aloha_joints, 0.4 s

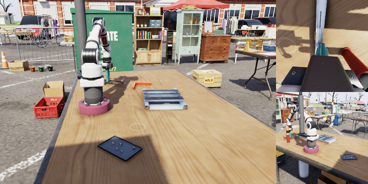R joints -79 52 82 -14 54 98, 94 468 35, 0 0 -100, -55 -83 0, 0. Camera 49 -1078 455, 17 93 -32, 98 -18 0
[-1.372, 0.909, 1.426, -0.244, 0.937, 1.708, 0.00]

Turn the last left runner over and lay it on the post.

[-1.300, 0.742, 1.628, -0.243, 0.907, 1.617, 0.00]
